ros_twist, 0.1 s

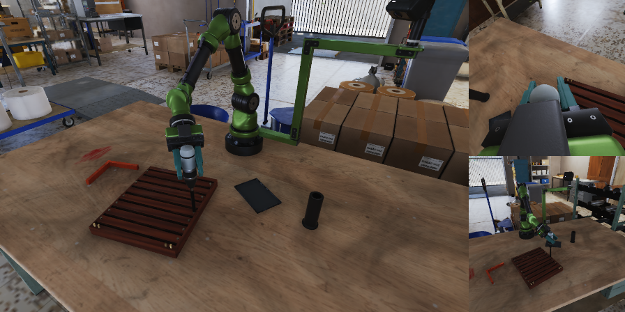R 483 104 202, 57 58 -58, 71 -71 0, 41. Camera 871 459 586, -72 -42 -54, -51 86 1

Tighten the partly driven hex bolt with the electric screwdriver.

twist: {linear: {x: 0.002, y: 0.002, z: -0.008}, angular: {x: 0.00, y: 0.00, z: 0.00}}
gripper: {position: 0.032}
